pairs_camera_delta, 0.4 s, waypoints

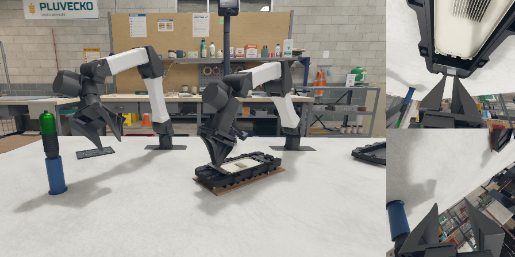R -251 44 631, 39 82 -41, 88 -46 -8, 60. L 74 106 643, -38 92 -5, 56 19 -81, 17. Camera 312, 0 -98 -22

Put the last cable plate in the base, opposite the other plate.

R: position x=-99 y=-53 z=+0 rotation rx=-12.8 ry=+4.5 rz=+21.3 | L: position x=+0 y=+0 z=+0 grip=-3
